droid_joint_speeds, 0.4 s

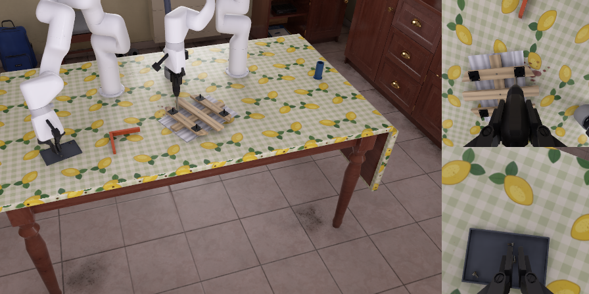R joints -28 20 -9 128 44 30 -97, 482 -603 806, 32 14 -94, 39 -92 0, 8. L joints 28 6 26 114 -3 59 -15, 363 -70 969, 2 -2 -100, -94 -34 -1, 31. Camera 1942 -414 1961, -72 25 -65, 31 95 3

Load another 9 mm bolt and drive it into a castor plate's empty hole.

[0.00, 0.01, 0.00, 0.00, 0.01, -0.01, -0.01, 0.90, 0.00, 0.00, 0.00, 0.00, 0.00, 0.00, 0.00, 1.00]
